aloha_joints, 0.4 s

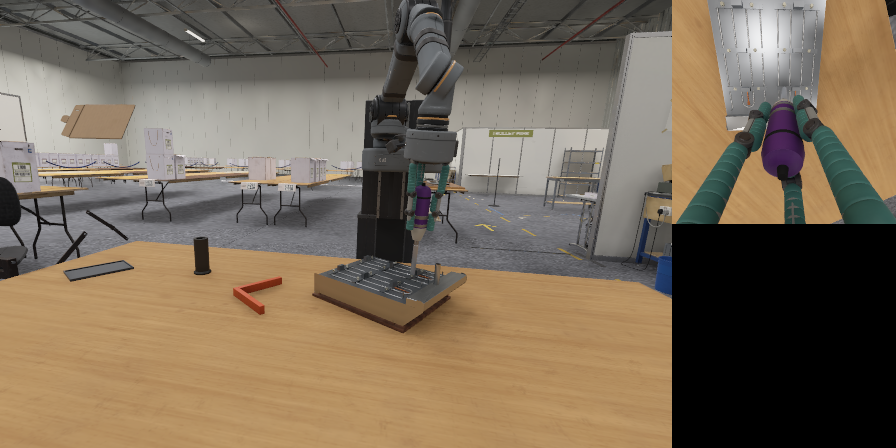R joints 4 -20 46 97 -15 52 -99, 566 83 958, -12 -5 -99, -97 -20 13, 36. Torso joints 864. Base. Camera 1294 29 1086, -97 -18 -19, -19 98 2
[0.075, -0.351, 0.802, 1.691, -0.261, 0.903, -1.725, 0.28, 0.864, 0.000, 0.000, 0.000]

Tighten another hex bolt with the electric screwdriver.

[0.084, -0.366, 0.775, 1.746, -0.247, 0.845, -1.700, 0.00, 0.864, 0.000, 0.000, 0.000]
